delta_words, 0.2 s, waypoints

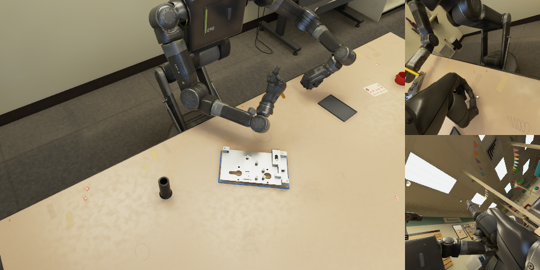R 259 797 1004, -21 -37 90, 80 -59 -6, 0, tips 67 94 79, 22 33 69, 5 28 64, -11 25 60, -27 39 73. L 506 1039 1157, 0 100 0, 100 0 1, 0, tips 18 -38 106, 19 -52 108, 7 -43 69, -10 -41 61, -22 -40 55. Base. Camera 1057, 0 77 64, 100 0 0

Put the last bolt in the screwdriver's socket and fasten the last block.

R right 0 tipaway 0t498501501i500501495m500503494r500503494l500500498 L up 3 away 1 tipaway 0t500499500i500502499m500500500r500500500l500500500 B500500500
